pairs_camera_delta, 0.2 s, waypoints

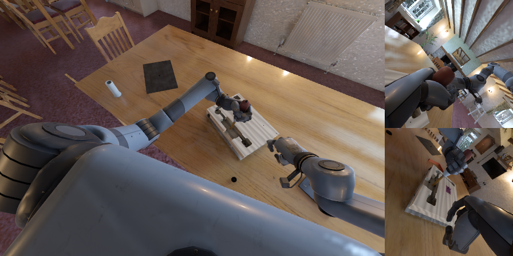R 336 103 535, 20 37 91, -18 -89 41, 1, tips 17 34 107, 25 59 109, 6 44 75, -13 40 67. L 204 -19 504, 7 87 -48, -100 7 -2, 0, tips 38 -57 106, 24 -36 71, 6 -35 71, -12 -31 66. Base. Head 21 62. Camera 648, 0 -47 -88

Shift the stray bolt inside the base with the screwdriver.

R: position x=+0 y=+0 z=+0 rotation rx=+0.0 ry=-0.1 rz=-0.1 grip=-1 thumb thumb_x=+0 thumb_y=+0 thumb_z=+0 index index_x=+0 index_y=-1 index_z=+0 middle middle_x=+0 middle_y=+0 middle_z=-1 ring ring_x=+0 ring_y=+1 ring_z=+0 | L: position x=-3 y=+2 z=-1 rotation rx=+0.3 ry=+0.0 rz=+0.0 thumb thumb_x=-1 thumb_y=-4 thumb_z=-2 index index_x=+1 index_y=-8 index_z=-15 middle middle_x=+0 middle_y=-7 middle_z=-15 ring ring_x=-1 ring_y=-10 ring_z=-12 | base forward=+0 left=+0 turn_left=+0.0
